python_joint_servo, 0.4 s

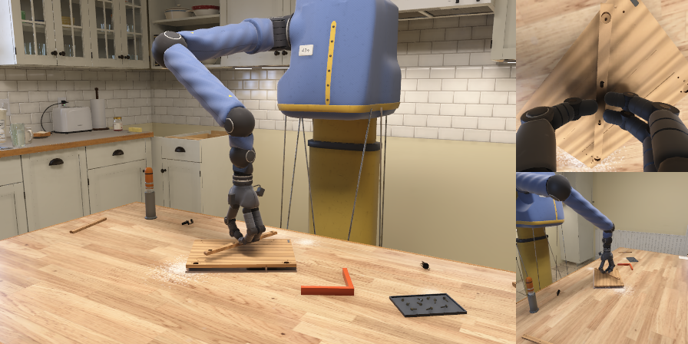R joints 83 13 -119 88 -59 -7 93, 716 25 53, 0 0 -100, 29 96 0, 8, tips 0 -18 159, 15 13 160, -15 13 160. Torso joints 879. Base. Camera 1829 785 523, -83 -53 -19, -54 84 0
arm.servo_j([1.442, 0.219, -2.079, 1.541, -1.035, -0.118, 1.618])
arm.gripper.move(0.008)
arm.move_thumb(0.000, -0.018, 0.159)
arm.move_index(0.015, 0.013, 0.160)
arm.move_middle(-0.015, 0.013, 0.160)
torso.move(0.879)
base.move(0.000, 0.000, 0.000)

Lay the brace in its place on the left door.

arm.servo_j([1.437, 0.217, -2.080, 1.533, -1.032, -0.119, 1.612])
arm.gripper.move(0.000)
arm.move_thumb(0.000, -0.013, 0.156)
arm.move_index(0.015, 0.009, 0.157)
arm.move_middle(-0.015, 0.010, 0.159)
